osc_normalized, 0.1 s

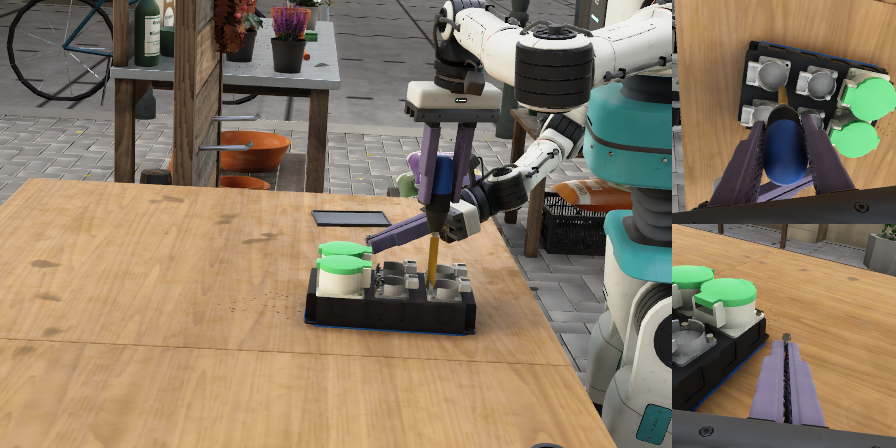R 462 19 827, 82 48 -31, 50 -87 -1, 3. L 361 173 960, 6 -11 -99, 90 43 1, 36. Base. Camera 337 1789 1363, 10 -96 -27, -99 -12 6

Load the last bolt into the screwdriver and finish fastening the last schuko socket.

[0.020, 0.015, -0.004, 0.000, 0.000, 0.000, 1.00, 0.000, 0.000, 0.000, 0.000, 0.000, 0.000, 0.59, 0.000, 0.000, 0.000]
